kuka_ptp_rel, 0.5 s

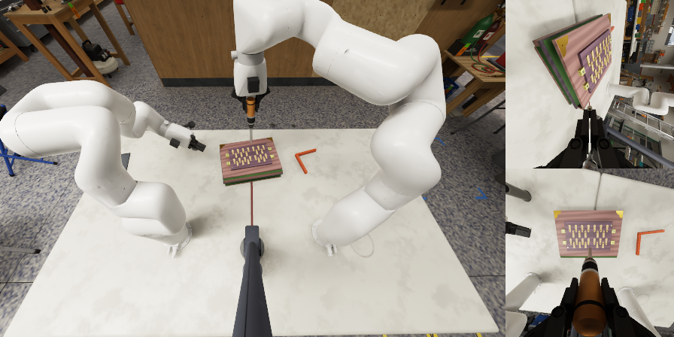R joints 28 5 15 81 -1 94 33, 422 0 405, -1 0 -100, 18 -98 0, 31. L joints 2 10 -18 128 51 88 -55, 429 246 167, -22 -84 -49, -11 -48 87, 2. Camera -91 -1 794, 53 -1 -85, -1 -100 0

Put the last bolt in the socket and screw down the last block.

R: GRIP(0.0)
L: PTP_REL {A1 1.16, A2 4.39, A3 7.16, A4 0.41, A5 10.83, A6 0.52, A7 -38.84}
L: GRIP(0.0)
